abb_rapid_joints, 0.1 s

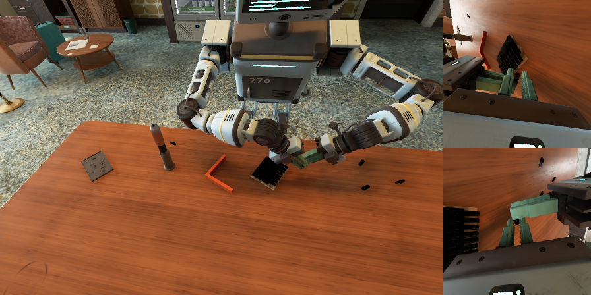R joints 99 14 -76 92 -98 56 -108, 493 131 92, 0 71 -71, 0 71 71, 12. L joints 99 58 -78 113 -71 54 -137, 467 143 90, 0 -71 -70, 0 70 -71, 17. Torso joints 347. Base. Camera 994 -50 717, -65 -15 -74, -17 98 -5
T_ROB_R: MoveAbsJ [99.3,13.6,-75.8,92.3,-97.9,55.9,-108.5], vmax, fine, tool0;
T_ROB_R: g_MoveTo 12.3;
T_ROB_L: MoveAbsJ [99.4,58.5,-77.6,113.2,-71.5,53.9,-137.1], vmax, fine, tool0;
T_ROB_L: g_MoveTo 17.4;
Set_torso [347.5];
Set_base [0.0,0.0,0.0];

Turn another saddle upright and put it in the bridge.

T_ROB_R: g_MoveTo 9.3;
T_ROB_L: MoveAbsJ [99.6,59.2,-77.2,113.4,-70.8,54.4,-137.4], vmax, fine, tool0;
T_ROB_L: g_MoveTo 23.4;
Set_base [0.0,0.1,0.0];
